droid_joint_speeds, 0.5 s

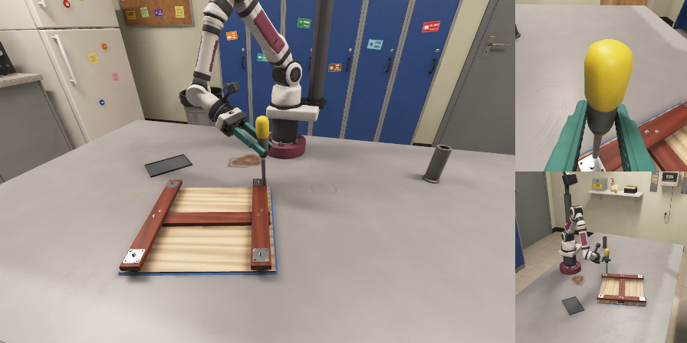R joints 38 34 123 34 85 -3, 314 4 156, 23 84 -48, 97 -26 0, 29. Camera 867 158 434, -81 -26 -52, -29 96 -2

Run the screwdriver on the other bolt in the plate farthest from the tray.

[0.00, -0.03, 0.01, -0.02, 0.02, 0.02, 1.00]
